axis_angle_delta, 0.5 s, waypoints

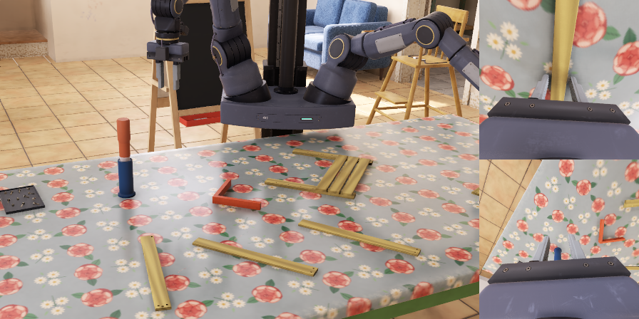R 430 -369 1024, 0 0 -100, 34 94 0, 37. L 457 609 772, 1 -1 -100, -68 -74 0, 42. Base. Camera 2128 -153 1446, -93 0 -36, -1 100 2

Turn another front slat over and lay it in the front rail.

right position: 0.0 0.0 0.0
left position: 0.0 -0.1 0.1; rotation: 0.09 1.00 -0.04 0.7; gripper: 2.1
base: 0.0 0.0 0.0
